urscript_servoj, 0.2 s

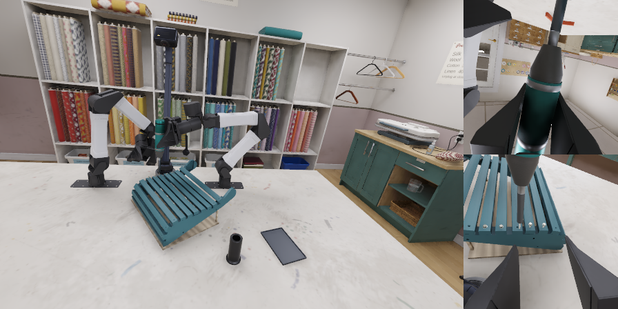R joints 127 7 129 83 149 -71, 88 -61 144, 88 26 -40, 42 -82 38, 62. L joints 83 -41 137 8 106 5, 143 -9 239, 39 -89 -23, 91 41 -2, 37. Camera 990 135 556, -91 18 -37, 15 98 11
servoj([2.2226, 0.1136, 2.2549, 1.4560, 2.5938, -1.2435]) # right
rq_move(43) # right
servoj([1.4432, -0.7217, 2.3943, 0.1347, 1.8506, 0.0852]) # left
rq_move(128) # left

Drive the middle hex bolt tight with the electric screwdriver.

rq_move(45) # right
rq_move(162) # left
